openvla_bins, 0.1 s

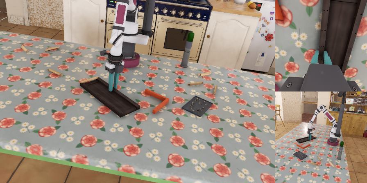R -119 -18 1218, -12 85 51, -72 28 -63, 18. Camera 644, 12 -85 -51

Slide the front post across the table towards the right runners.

128 128 128 128 128 128 104
